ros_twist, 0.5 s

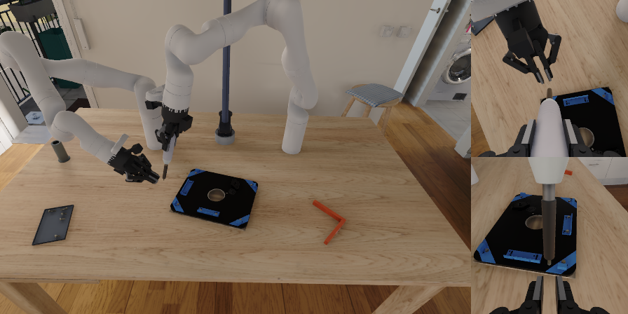R 409 -249 123, 7 79 -61, 100 -9 0, 13. L 416 -163 286, -2 -25 -97, -90 43 -9, 30. Camera 1072 28 783, -77 2 -64, 0 100 4

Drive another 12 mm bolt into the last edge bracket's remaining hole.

right_twist: {linear: {x: 0.016, y: -0.095, z: 0.019}, angular: {x: -0.12, y: 0.46, z: -0.35}}
right_gripper: {position: 0.013}
left_twist: {linear: {x: -0.048, y: 0.033, z: -0.114}, angular: {x: 0.47, y: -0.05, z: 0.01}}
left_gripper: {position: 0.000}
